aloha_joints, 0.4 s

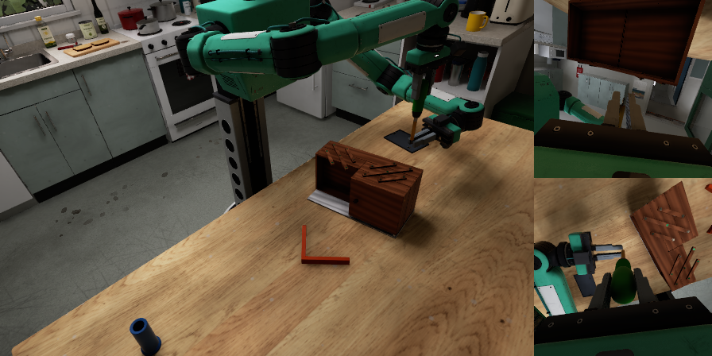R joints 100 -1 -90 73 -82 93 85, 594 126 1117, 1 0 -100, -20 -98 0, 34. L joints 40 30 -37 71 126 -91 93, 597 139 952, -34 -93 -14, 94 -34 0, 11. Torso joints 678. Base. Camera 1002 -740 1544, -63 47 -61, 65 75 -10
[0.699, 0.524, -0.642, 1.240, 2.194, -1.594, 1.619, 0.10, 1.737, -0.014, -1.563, 1.268, -1.423, 1.624, 1.492, 0.31, 0.678, 0.000, 0.000, 0.000]

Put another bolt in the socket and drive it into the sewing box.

[0.750, 0.575, -0.688, 1.211, 2.143, -1.707, 1.480, 0.08, 1.769, -0.002, -1.538, 1.281, -1.397, 1.655, 1.499, 0.00, 0.678, 0.000, 0.000, 0.000]
